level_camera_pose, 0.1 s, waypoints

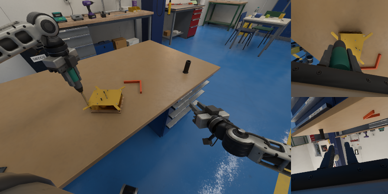R 229 378 325, -16 32 94, -99 0 -17, 28. L -310 288 390, 0 100 0, 22 0 98, 34. Base. Head 14 45. Camera 515, 0 71 71, 100 0 0
R557594331484532594401500483028 L422572347500600500522500598034 B500500500 E500500

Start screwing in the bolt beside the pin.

L422572348500600499521501598000 E497500
